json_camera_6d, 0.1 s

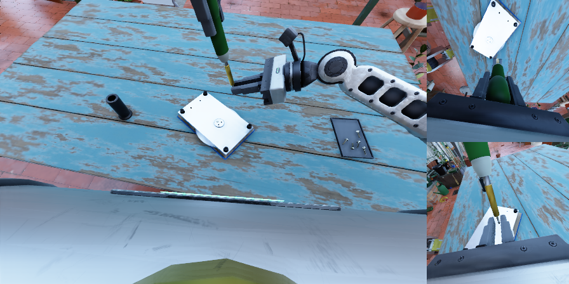R 64 -148 425, -86 1 51, 25 -87 42, 13. L 0 -228 297, 34 48 81, 36 -86 36, 34. Base. Head 4 64. Camera 1230, 0 -44 -90
{"right": {"position": [0.064, -0.148, 0.425], "rotation": [-0.448, -0.491, -0.747, 0.247, -0.871, 0.424], "gripper": 0.013}, "left": {"position": [0.000, -0.228, 0.297], "rotation": [-0.868, -0.168, 0.468, 0.361, -0.859, 0.362], "gripper": 0.034}, "base": [0.000, 0.000, 0.000], "head": [0.070, 1.118]}

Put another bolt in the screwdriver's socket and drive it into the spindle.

{"right": {"position": [0.077, -0.147, 0.417], "rotation": [-0.462, -0.451, -0.763, 0.222, -0.892, 0.393], "gripper": 0.013}, "left": {"position": [0.001, -0.227, 0.295], "rotation": [-0.866, -0.173, 0.469, 0.365, -0.860, 0.357], "gripper": 0.000}, "base": [0.000, 0.000, 0.000], "head": [0.071, 1.118]}
